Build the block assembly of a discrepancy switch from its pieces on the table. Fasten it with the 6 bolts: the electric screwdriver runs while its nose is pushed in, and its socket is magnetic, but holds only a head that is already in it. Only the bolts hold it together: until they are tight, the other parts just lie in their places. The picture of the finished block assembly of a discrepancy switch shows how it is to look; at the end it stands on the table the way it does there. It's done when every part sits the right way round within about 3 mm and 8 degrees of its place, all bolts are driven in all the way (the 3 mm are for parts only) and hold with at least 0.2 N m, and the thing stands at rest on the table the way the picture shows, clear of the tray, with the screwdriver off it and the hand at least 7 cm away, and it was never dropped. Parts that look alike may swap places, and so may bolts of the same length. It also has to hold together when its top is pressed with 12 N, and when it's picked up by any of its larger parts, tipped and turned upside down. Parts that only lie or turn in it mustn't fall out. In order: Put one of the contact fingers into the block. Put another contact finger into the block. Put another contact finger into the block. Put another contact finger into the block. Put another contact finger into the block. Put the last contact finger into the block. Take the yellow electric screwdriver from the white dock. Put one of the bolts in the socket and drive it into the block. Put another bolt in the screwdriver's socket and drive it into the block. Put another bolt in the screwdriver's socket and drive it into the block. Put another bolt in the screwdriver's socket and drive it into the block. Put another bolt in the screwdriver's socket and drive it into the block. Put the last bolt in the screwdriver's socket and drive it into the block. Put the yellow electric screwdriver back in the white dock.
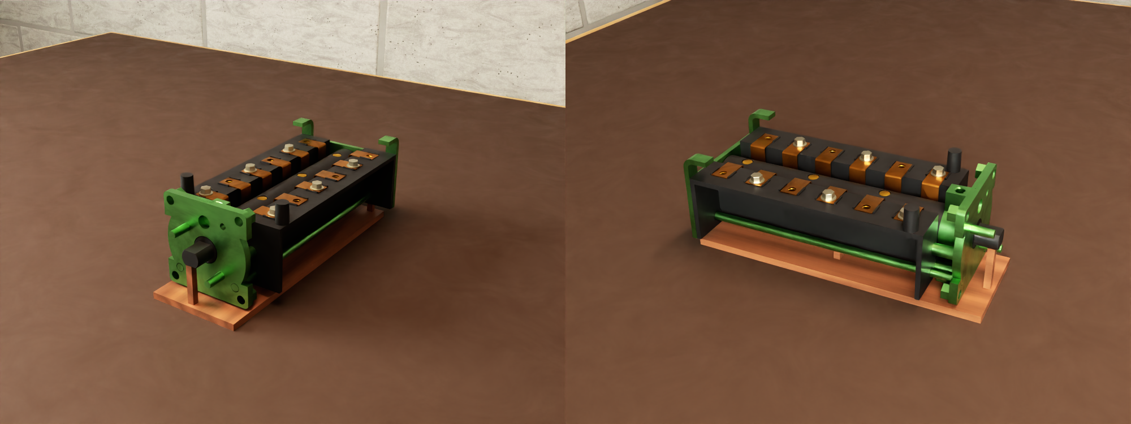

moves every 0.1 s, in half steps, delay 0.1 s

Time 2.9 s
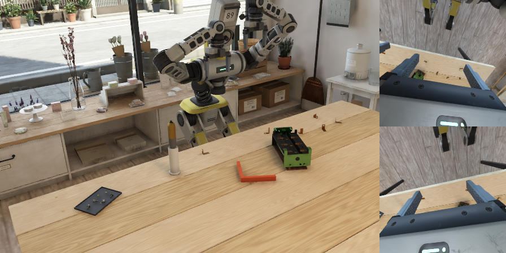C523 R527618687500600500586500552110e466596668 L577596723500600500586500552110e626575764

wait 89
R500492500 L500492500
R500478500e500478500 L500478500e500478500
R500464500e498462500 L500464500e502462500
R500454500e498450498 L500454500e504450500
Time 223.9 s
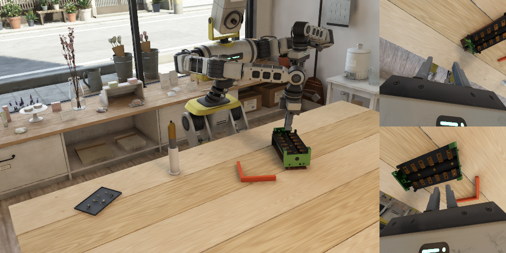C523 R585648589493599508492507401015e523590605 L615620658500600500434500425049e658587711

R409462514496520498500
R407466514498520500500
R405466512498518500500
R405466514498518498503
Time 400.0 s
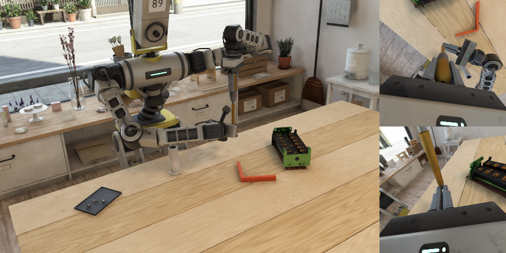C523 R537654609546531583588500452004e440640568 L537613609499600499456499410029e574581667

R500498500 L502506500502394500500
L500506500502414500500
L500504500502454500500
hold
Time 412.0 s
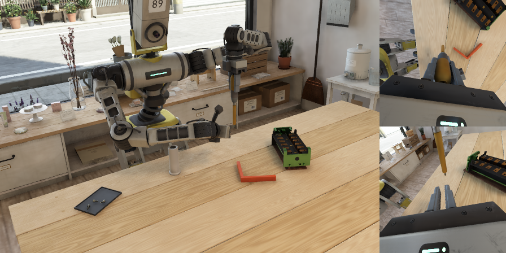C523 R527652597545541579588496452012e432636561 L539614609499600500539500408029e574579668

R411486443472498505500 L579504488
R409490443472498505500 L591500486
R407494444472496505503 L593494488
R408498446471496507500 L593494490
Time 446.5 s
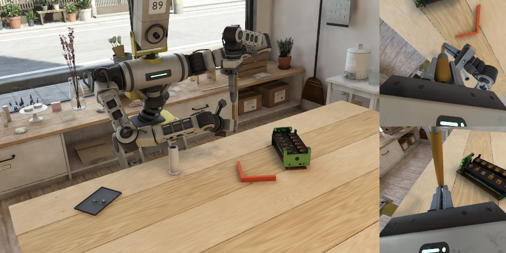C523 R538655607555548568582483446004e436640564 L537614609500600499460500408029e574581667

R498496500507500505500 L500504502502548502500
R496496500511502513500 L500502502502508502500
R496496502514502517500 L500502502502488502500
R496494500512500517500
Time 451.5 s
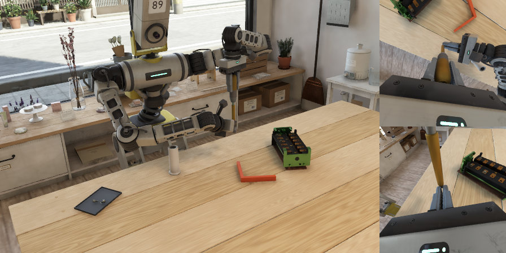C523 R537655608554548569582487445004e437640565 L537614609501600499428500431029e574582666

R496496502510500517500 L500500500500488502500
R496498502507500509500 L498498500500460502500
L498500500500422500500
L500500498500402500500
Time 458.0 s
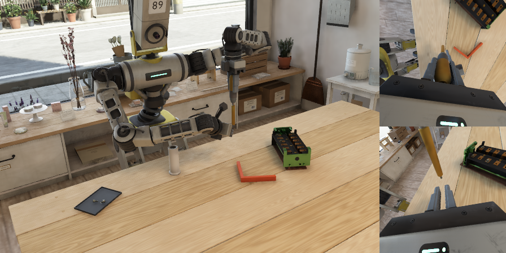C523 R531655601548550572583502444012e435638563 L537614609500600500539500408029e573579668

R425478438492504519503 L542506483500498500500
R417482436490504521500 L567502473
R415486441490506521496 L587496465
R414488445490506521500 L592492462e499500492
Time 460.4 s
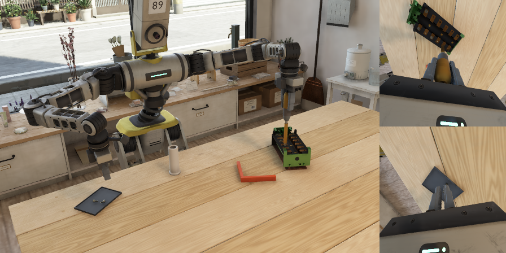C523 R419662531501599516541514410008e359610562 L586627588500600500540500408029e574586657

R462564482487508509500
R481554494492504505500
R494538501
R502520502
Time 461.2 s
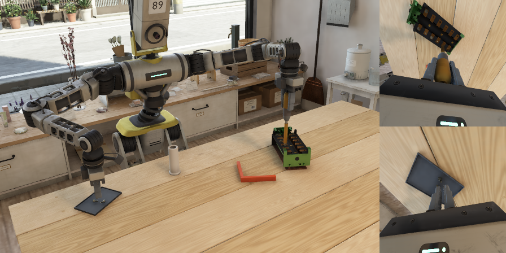C523 R410678527494600507535508407008e356612565 L586627588500600500540500408029e574586657

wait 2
L498502500
L496508500
L496512500
L500510498
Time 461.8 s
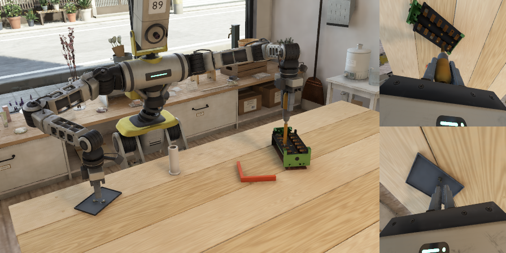C523 R410678527494600507535508407008e356612565 L586628588500600500540500408029e574587658

L500508498
L498506500
hold
hold
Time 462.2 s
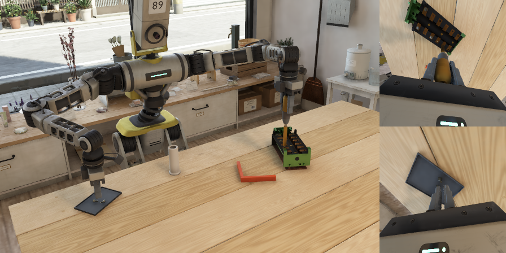C523 R410678527494600507535508407008e356612565 L585631587500600500540500408029e574587658

L500498500
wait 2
L500500500
L500504500
L502506500
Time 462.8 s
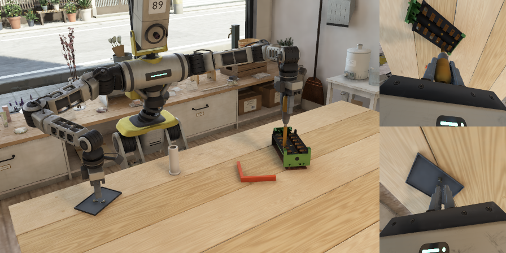C523 R410678527494600507535508407008e356612565 L586631587500600500540500408029e574588658

L502510502
L502514502
L502514504
L502512504
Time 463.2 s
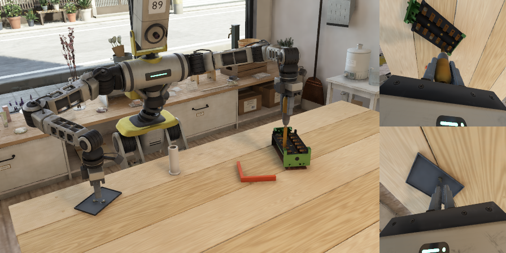C523 R410677527494600507535508407008e356612565 L586632587500600500540500408029e574588658

hold
hold
hold
L504510504
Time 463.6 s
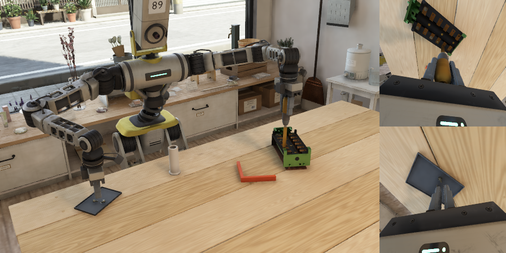C523 R410678527494600507535508407008e356612565 L586632588499600499540500408029e574588658

L502510504
hold
L500510500
hold
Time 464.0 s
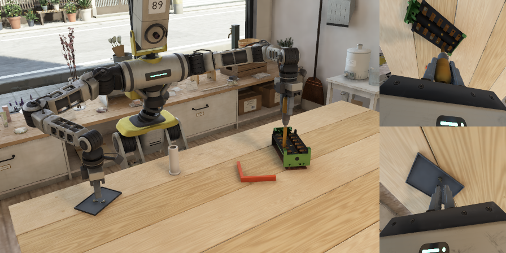C523 R410678527494600507535508407008e356612565 L586632588499600499540499408029e574588659

L502508500
hold
L504510502
hold
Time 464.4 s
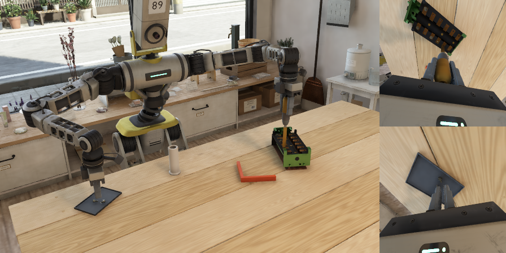C523 R410678527494600507535508407008e356612565 L585632588499600499540500408030e574588658

hold
L502510502
hold
hold
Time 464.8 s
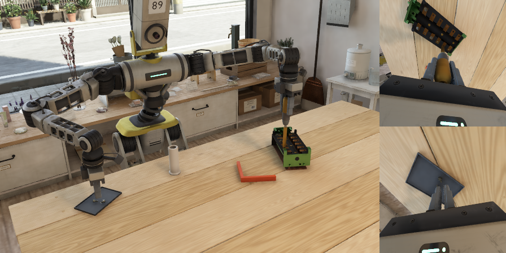C523 R410678527494600507535508407008e356612565 L586632588499600499540500408030e574588658

Le506538495
hold
L506514501
L504512500
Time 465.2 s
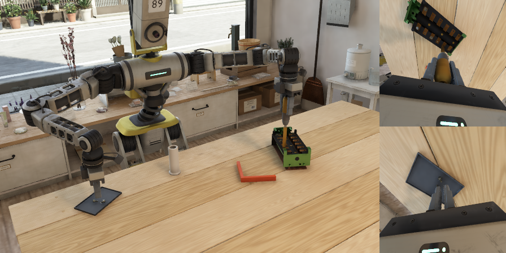C523 R410677527494600507535508407008e356611565 L586632588499600499540500408030e575593658

L504510498
L504510500
hold
L502512502
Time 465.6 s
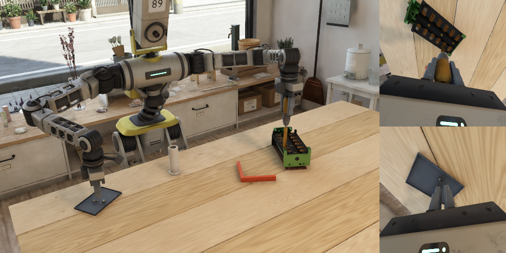C523 R410678527494600507535508407008e356611565 L586632588499600500540500408030e575593657

hold
hold
L502510500
hold
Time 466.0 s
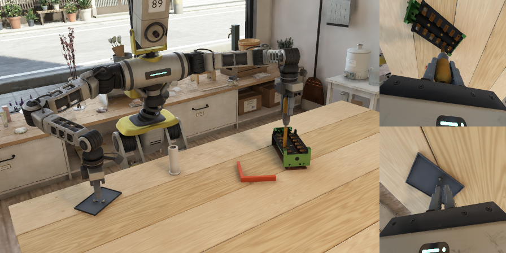C523 R410678527494600507535508407008e356611565 L586632588499600499540500408030e575593658

L502512502
hold
hold
hold
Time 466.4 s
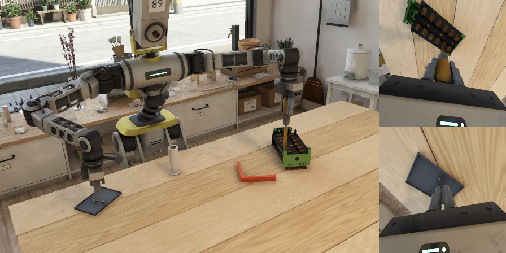C523 R410678527494600507535508407008e356611565 L586632588500600499540499408030e575593658

hold
hold
hold
L502512502
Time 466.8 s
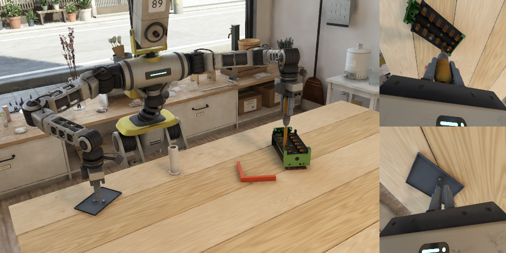C523 R410678527494600507535508407008e356611565 L586633588500600499540499408030e575593658

hold
hold
hold
hold
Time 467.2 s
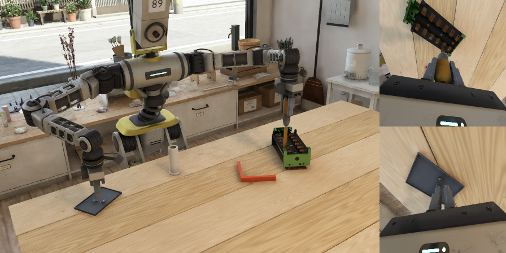C523 R410678527494600507535508407008e356611565 L586633588500600499540499408030e575593658

L502512502
hold
hold
hold
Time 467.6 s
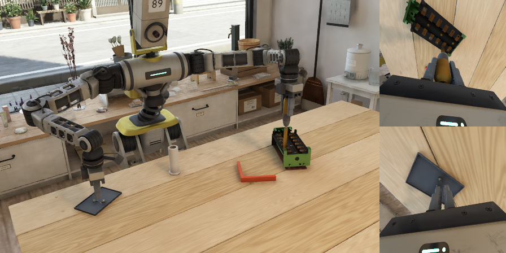C523 R410678527494600507535508407008e356611565 L586633588500600499540499408030e575593658

hold
hold
hold
hold
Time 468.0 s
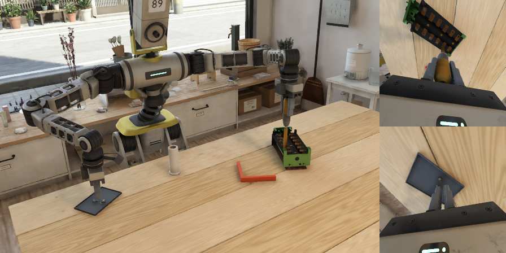C523 R410678527494600507535508407008e356611565 L586633588500600499540499408030e575593658

hold
hold
L500510502
L500512502
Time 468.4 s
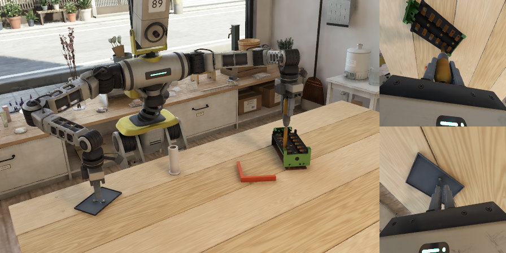C523 R410678527494600507535508407008e356611565 L586633588500600499540499408030e575593658

hold
L502510502502502500500
hold
hold
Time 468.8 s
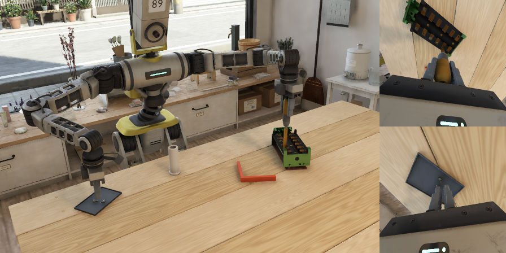C523 R410678527494600507535508407008e356611565 L586634588500600499540499408030e575593658

L500512502
hold
L502510502
hold
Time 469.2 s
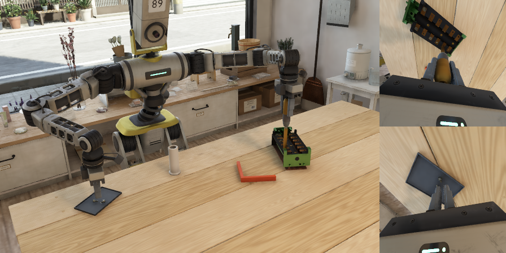C523 R410678527494600507535508407008e356611565 L586634588500600499540499408030e575593658

hold
hold
L500512502
hold
hold
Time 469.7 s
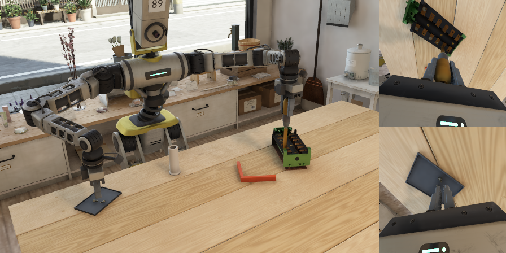C523 R410678527494600507535508407008e356611565 L586634588500600499540499408030e575593658

hold
hold
Le501528494
hold
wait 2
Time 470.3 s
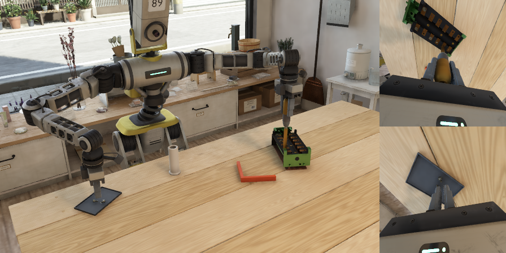C523 R410677527494600507535508407008e356611565 L586634588500600499540499408030e575596657

hold
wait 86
R500506502497500506500 L500506500
R502518504494502517500 L498500498
R503526506492502523500 L498494498
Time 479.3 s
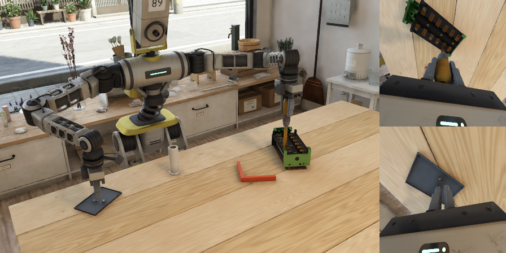C523 R410678527494600506535508407008e356611565 L586634588500600499540499408030e575596657

R498526504492502523500 L498490500
R494524503494500519500 L500482500
R494520503497500508500 L498470502
R494518503 L498476502
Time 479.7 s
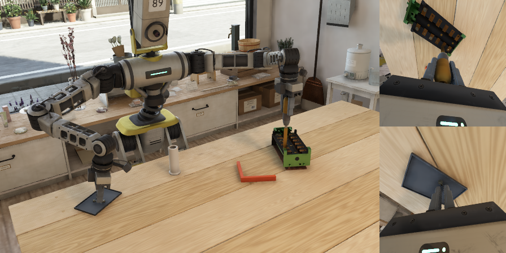C523 R410683528477597501533509406008e361615562 L586632587500600500540500408030e575596656

R496514500 L500488500
R498508500
R500506500
R500506500500500500492
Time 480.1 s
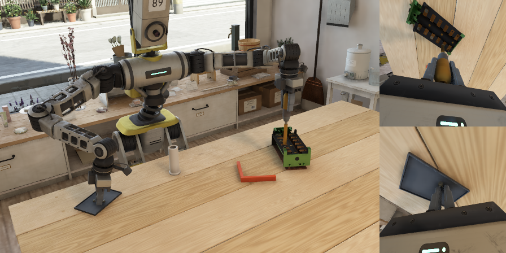C523 R409686528476597500532508406008e361615562 L586628588500600500540500408030e575594656

hold
L500500500
hold
hold
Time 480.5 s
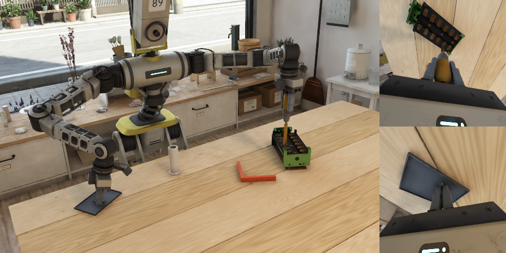C523 R409686528476597500532509406004e361615562 L586628588500600500540500408030e575594656

hold
hold
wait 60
R498496500 L498486498
R498474500 L496466498
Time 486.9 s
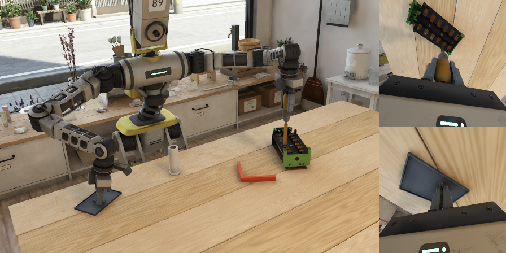C523 R409686528476597500532508406004e361615562 L586629588500600500540500408030e575594656

R504446504504498496500 L480446504e496464502
R517428512509496493500 L458436519e496448521
R539424524517492488500 L435444529e498448534
R562428536523490486500 L417464535e498458540
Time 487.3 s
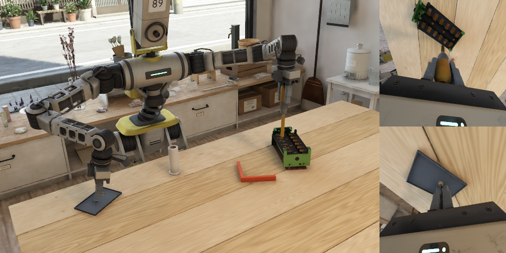C523 R411676530479598503534510407004e360613562 L581619589500600500540500408030e574587657

R581438544522488482500 L408484538
R592452549522488482500 L404496540
R596464550522488482500 L404498538
R594476552522490480500 L404500538e500490516
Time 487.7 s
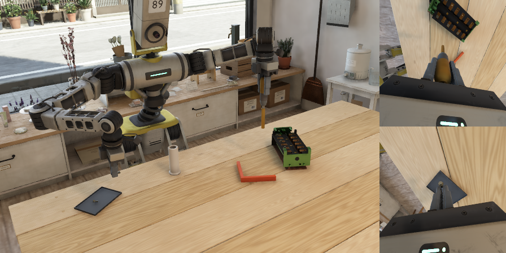C523 R427662538490598517544520412004e366613558 L562614597501600500540499408030e574582665

R592482552520490478500 L408502538
R592482554518490480500 L417502537
R594482554518490480500 L437500531
R597486556518490478500e557514484 L456498523
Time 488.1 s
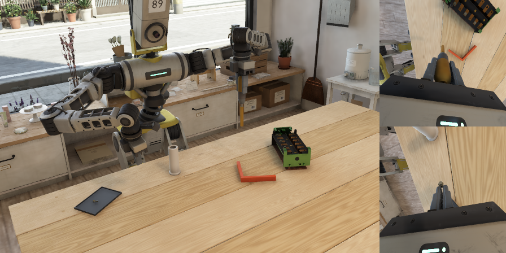C523 R447657550503595532554525420004e378616553 L543614605501600500540500408030e574580667

R597492556518490478500 L473496513
R596494550518492478500
R596496550516492478500
R598496554516492476500
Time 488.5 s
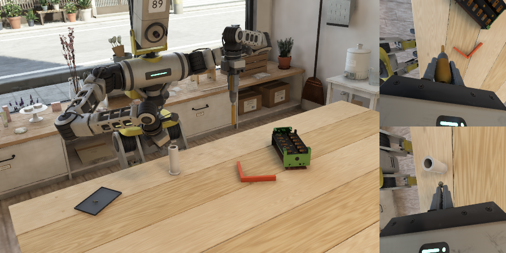C523 R469655562514588544564526428004e391620550 L537614609500600500540500408030e574579667

R599496556514492476500
R597496556514494476500
R595498556514494476500
R593502556513494474500
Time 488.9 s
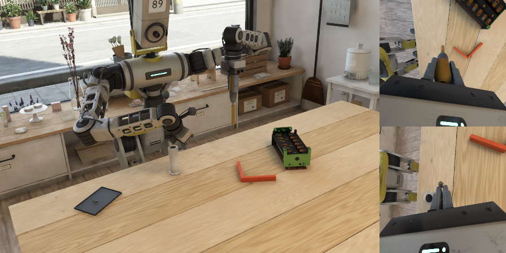C523 R490654574526579555572522434004e406626550 L537614609500600500540500408030e574580667

R590504555513494474500
R588506555511494475500
R589506557511496475500
R589508559511496475500
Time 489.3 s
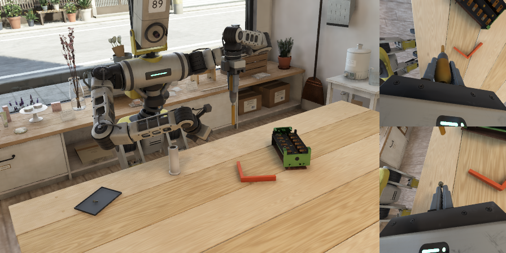C523 R508654584535569563578516440004e420632554 L537614609500600500540500408030e574580667

R584512555511496475500
R574518554510498477500
R560522552508498479500
R545520547506498483500
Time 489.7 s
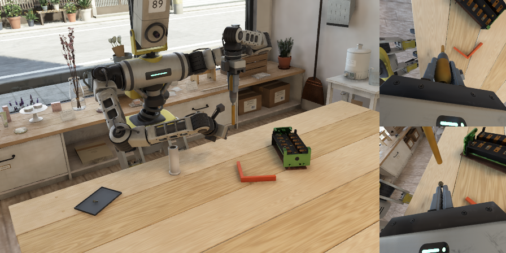C523 R526656597544556570582506443004e432639562 L537614609500600500540500408030e574580667

R533514541
R524504532
R514500521500500498500
R505498508
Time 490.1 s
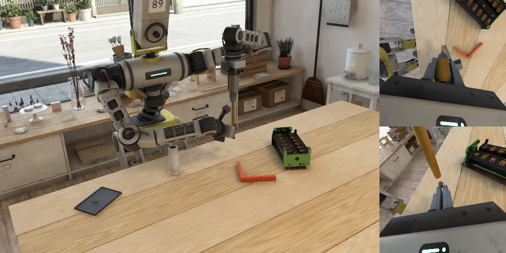C523 R536660607548549573583501445004e438642568 L537614609500600500540500408030e574580667

hold
hold
R500500500
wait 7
R498494498495500492500
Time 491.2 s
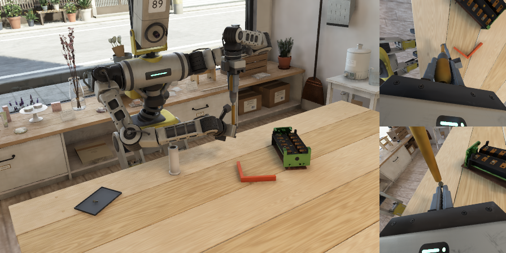C523 R537660608548549573583500445004e439642569 L537614609500600500540500408030e574580667

R498488496488500483500
R500488496486502481500
R500488498488502483500
R500490500495500488500
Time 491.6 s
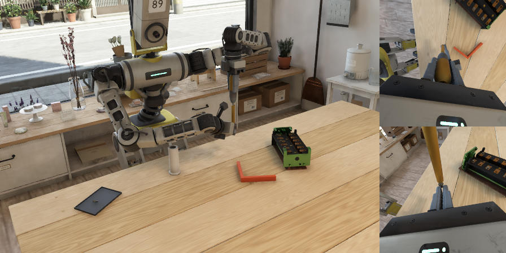C523 R537658608553549569582488445004e436643567 L537614609500600500540500408030e574580667

R502494500 L500498500500502500500
R504496500500500500500 L500498500500518500500
R504496498 L500500500500538500500
R504498498 L498500500500568500500
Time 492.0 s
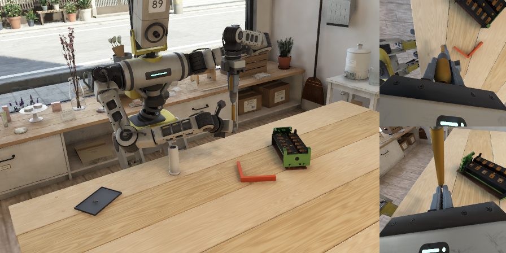C523 R537656608556548568582483445004e436643567 L537614609500600500534500406030e574580667

R502496498 L498498500500596500500
L498498502500608500500e502508498
L500500502500608502500
R500500500502500502500 L500498502500594502500
